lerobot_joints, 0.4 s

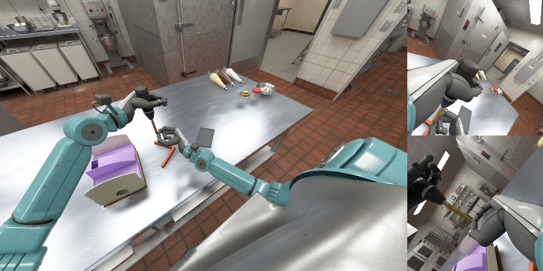R joints 8 18 -21 101 47 4 65, 542 -113 215, 51 84 17, 85 -52 2, 0, tips 18 40 106, 19 53 108, 7 45 64. L joints 59 5 -49 86 62 -37 64, 527 -172 361, -24 -94 -23, -97 26 -3, 0, tips 15 -43 122, 21 -47 124, 5 -41 122. Torso joints 318. Base. Head -36 47. Camera 129 -47 614, 55 -40 -73, -59 -81 0
{"right_j1.pos": 7.9, "right_j2.pos": 17.6, "right_j3.pos": -20.9, "right_j4.pos": 100.8, "right_j5.pos": 46.7, "right_j6.pos": 3.8, "right_j7.pos": 65.2, "right_grip.pos": 0, "right_thumb_x.pos": 18.4, "right_thumb_y.pos": 40.2, "right_thumb_z.pos": 105.9, "right_index_x.pos": 19.2, "right_index_y.pos": 53.0, "right_index_z.pos": 107.5, "right_middle_x.pos": 6.7, "right_middle_y.pos": 44.9, "right_middle_z.pos": 64.1, "left_j1.pos": 58.6, "left_j2.pos": 4.8, "left_j3.pos": -49.0, "left_j4.pos": 86.3, "left_j5.pos": 62.2, "left_j6.pos": -36.9, "left_j7.pos": 63.7, "left_grip.pos": 0, "left_thumb_x.pos": 14.8, "left_thumb_y.pos": -43.2, "left_thumb_z.pos": 122.0, "left_index_x.pos": 21.2, "left_index_y.pos": -47.1, "left_index_z.pos": 124.5, "left_middle_x.pos": 4.7, "left_middle_y.pos": -40.9, "left_middle_z.pos": 122.0, "t1.pos": 318.5, "forward.pos": 0.0, "left.pos": 0.0, "turn_left.pos": 0.0, "pan.pos": -36.3, "tilt.pos": 47.1}

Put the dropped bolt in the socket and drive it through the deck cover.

{"right_j1.pos": 7.8, "right_j2.pos": 17.6, "right_j3.pos": -20.9, "right_j4.pos": 100.8, "right_j5.pos": 46.7, "right_j6.pos": 3.9, "right_j7.pos": 65.2, "right_grip.pos": 0, "right_thumb_x.pos": 18.8, "right_thumb_y.pos": 43.0, "right_thumb_z.pos": 103.8, "right_index_x.pos": 19.1, "right_index_y.pos": 50.7, "right_index_z.pos": 106.4, "right_middle_x.pos": 6.6, "right_middle_y.pos": 44.4, "right_middle_z.pos": 64.6, "left_j1.pos": 59.0, "left_j2.pos": 4.7, "left_j3.pos": -49.0, "left_j4.pos": 86.3, "left_j5.pos": 61.8, "left_j6.pos": -37.5, "left_j7.pos": 64.1, "left_grip.pos": 0, "left_thumb_x.pos": 26.8, "left_thumb_y.pos": -75.1, "left_thumb_z.pos": 104.0, "left_index_x.pos": 17.2, "left_index_y.pos": -15.1, "left_index_z.pos": 102.4, "left_middle_x.pos": 5.2, "left_middle_y.pos": -33.4, "left_middle_z.pos": 117.1, "t1.pos": 318.5, "forward.pos": 0.1, "left.pos": 0.1, "turn_left.pos": 0.0, "pan.pos": -36.2, "tilt.pos": 47.1}
